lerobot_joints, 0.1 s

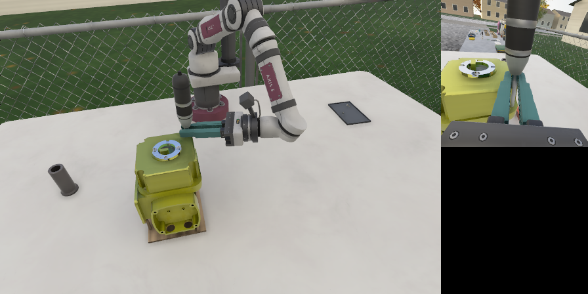R joints -14 58 82 -111 135 -88, 381 -113 205, -32 -94 -9, -95 32 5, 10. Camera 866 -125 561, -74 15 -65, 22 97 -4
{"j1.pos": -14.3, "j2.pos": 58.1, "j3.pos": 81.9, "j4.pos": -111.3, "j5.pos": 134.9, "j6.pos": -87.9, "grip.pos": 13}

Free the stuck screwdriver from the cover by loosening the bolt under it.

{"j1.pos": -14.4, "j2.pos": 58.0, "j3.pos": 82.0, "j4.pos": -111.2, "j5.pos": 134.9, "j6.pos": -87.8, "grip.pos": 0}
